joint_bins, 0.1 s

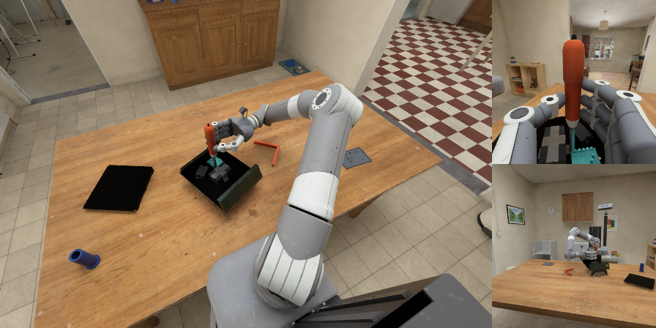R joints 51 62 39 87 -5 122 -82, 540 6 217, -27 96 3, 96 27 -3, 23, tips 0 -26 175, 30 20 178, 0 20 178, -30 21 178. Torso joints 671. Base. Camera 8 124 774, 56 -26 -79, -42 -91 0

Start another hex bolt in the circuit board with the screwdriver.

129 128 128 129 128 128 128 13 128 128 128 128 128 128 128 128 128 128 128 128 128 128 128 128
